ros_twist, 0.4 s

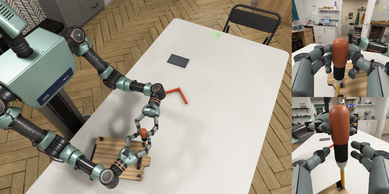R 605 23 211, 13 99 -1, 99 -13 -1, 43, tips 0 -31 145, 12 30 147, -12 30 146. L 605 34 259, 21 -98 -1, -98 -21 0, 27, tips 0 22 144, 12 -22 146, -12 -22 146. Base. Camera 833 -250 1088, -32 46 -83, 86 51 -5

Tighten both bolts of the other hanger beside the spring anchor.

right_twist: {linear: {x: 0.000, y: -0.001, z: 0.010}, angular: {x: 0.00, y: 0.00, z: -0.07}}
right_gripper: {position: 0.044}
right_thumb: {thumb_x: 0.000, thumb_y: 0.000, thumb_z: 0.000}
right_index: {index_x: 0.000, index_y: 0.000, index_z: 0.000}
right_middle: {middle_x: 0.000, middle_y: 0.000, middle_z: 0.000}
left_twist: {linear: {x: 0.001, y: 0.000, z: 0.015}, angular: {x: 0.00, y: -0.02, z: -0.09}}
left_gripper: {position: 0.012}
left_thumb: {thumb_x: 0.000, thumb_y: 0.000, thumb_z: 0.000}
left_index: {index_x: 0.000, index_y: 0.000, index_z: 0.000}
left_middle: {middle_x: 0.000, middle_y: 0.000, middle_z: 0.000}
cmd_vel: {linear: {x: 0.000, y: 0.000}, angular: {z: 0.000}}
